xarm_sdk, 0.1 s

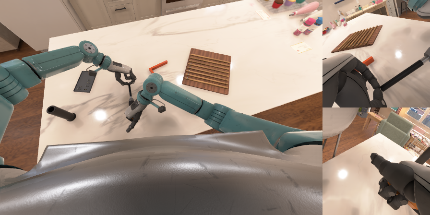R 278 101 33, -24 -2 -97, -26 96 4, 0, tips 67 94 79, 22 37 62, 5 35 57. L 484 145 50, -32 -14 -94, -24 97 -6, 0, tips 18 -37 106, 19 -53 108, 7 -45 63. Base. Head -4 68. Camera 136 -4 550, 37 -3 -93, -7 -100 0
right.set_servo_cartesian([278.2, 101.0, 32.7, 177.4, -13.5, -164.0])
right.set_gripper_position(0)
right.move_thumb(67.3, 93.8, 79.2)
right.move_index(22.0, 37.4, 62.0)
right.move_middle(4.8, 34.5, 56.7)
left.set_servo_cartesian([484.2, 144.8, 49.8, -176.3, -20.0, -167.3])
left.set_gripper_position(0)
left.move_thumb(17.7, -37.5, 106.3)
left.move_index(19.3, -53.0, 108.1)
left.move_middle(6.7, -45.4, 63.0)
base.move(0.0, 0.0, 0.0)
head.move(-3.9, 68.0)

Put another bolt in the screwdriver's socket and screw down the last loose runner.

right.set_servo_cartesian([278.3, 101.0, 33.4, 177.4, -13.2, -164.0])
right.move_thumb(63.5, 95.9, 79.0)
right.move_index(22.7, 39.9, 58.7)
right.move_middle(5.0, 39.0, 55.0)
left.set_servo_cartesian([484.0, 145.0, 49.7, -176.3, -20.0, -167.2])
left.set_gripper_position(27)
left.move_thumb(18.7, -31.4, 106.3)
left.move_index(19.3, -60.0, 108.1)
left.move_middle(6.7, -44.4, 66.0)
base.move(-0.1, 0.2, 0.0)
